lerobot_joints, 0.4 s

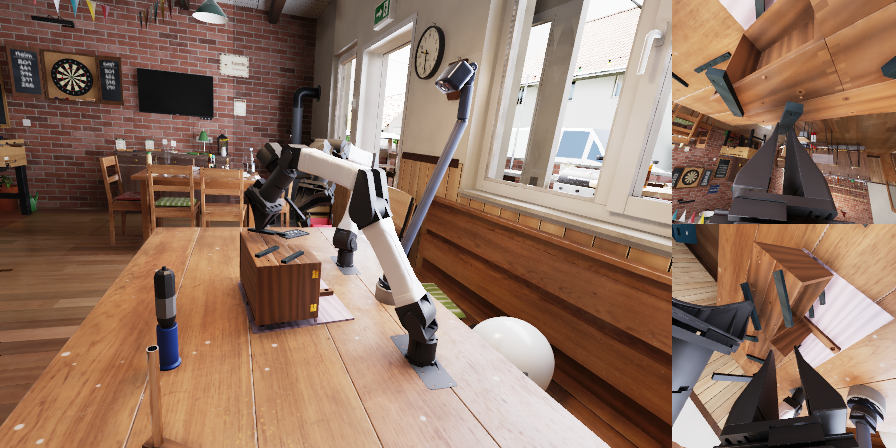R joints 42 -28 107 64 88 -96, 289 -141 253, 42 44 -79, -51 -61 -61, 27. L joints 50 34 45 63 97 9, 401 -87 207, 48 -39 -78, 63 78 0, 13. Camera 474 923 483, -28 -93 -24, -96 27 7
{"right_j1.pos": 42.4, "right_j2.pos": -28.2, "right_j3.pos": 106.7, "right_j4.pos": 64.1, "right_j5.pos": 87.7, "right_j6.pos": -96.3, "right_grip.pos": 36, "left_j1.pos": 50.1, "left_j2.pos": 34.5, "left_j3.pos": 45.0, "left_j4.pos": 62.5, "left_j5.pos": 96.8, "left_j6.pos": 9.0, "left_grip.pos": 17}

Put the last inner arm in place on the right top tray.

{"right_j1.pos": 42.4, "right_j2.pos": -28.2, "right_j3.pos": 106.7, "right_j4.pos": 64.1, "right_j5.pos": 87.7, "right_j6.pos": -96.3, "right_grip.pos": 36, "left_j1.pos": 50.1, "left_j2.pos": 32.7, "left_j3.pos": 50.0, "left_j4.pos": 58.7, "left_j5.pos": 96.9, "left_j6.pos": 9.0, "left_grip.pos": 3}
